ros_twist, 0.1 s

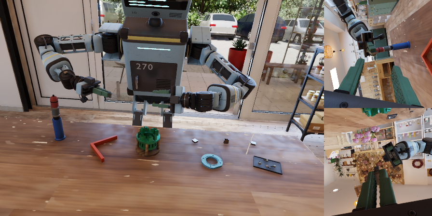R 426 -184 244, 33 93 -15, -94 33 -8, 7. L 448 32 247, -27 -95 -13, 37 2 -93, 46. Base. Camera 1282 64 609, -90 0 -44, -3 100 5

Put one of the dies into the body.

right_twist: {linear: {x: -0.002, y: 0.196, z: -0.040}, angular: {x: 0.62, y: -0.04, z: 0.01}}
right_gripper: {position: 0.000}
left_twist: {linear: {x: 0.003, y: -0.145, z: -0.051}, angular: {x: -0.07, y: 1.00, z: -0.14}}
left_gripper: {position: 0.045}
cmd_vel: {linear: {x: 0.000, y: 0.000}, angular: {z: 0.00}}
